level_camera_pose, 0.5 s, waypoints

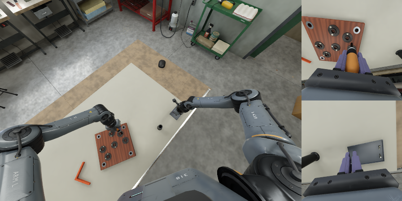R 225 935 249, -17 98 9, 70 5 71, 9. L -264 830 78, 5 98 -21, 96 1 27, 31. Base. Camera 1023, 0 93 36, 100 0 0
R556734312483598509570505571009 L434708270505598479596501527031 B500500500

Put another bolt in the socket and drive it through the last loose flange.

R575742326508599488574502567010 L432710270505597478596501527000
